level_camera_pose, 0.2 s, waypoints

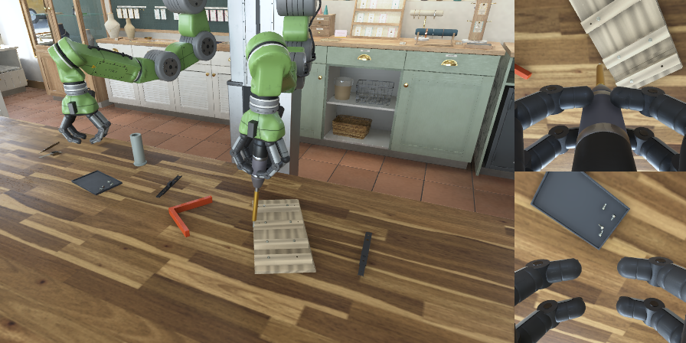R -512 419 1025, 0 100 0, 100 0 -1, 26, tips 18 -21 130, 18 21 131, -18 21 131, -18 -21 130. L -3 378 730, -9 100 3, 86 9 -50, 11, tips 19 14 130, 18 -13 130, -18 -11 130, -18 14 131. Base. Camera 589, -1 46 89, 100 1 0
R372605506500600500600500499026t500500500i500500500m500500500r500500500 L499595433491600503586509450011t500500500i500500500m500500500r500500500 B500500500

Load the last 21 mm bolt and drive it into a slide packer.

L509596426495600500586505449000t499496497i503508495m503505497r503490494
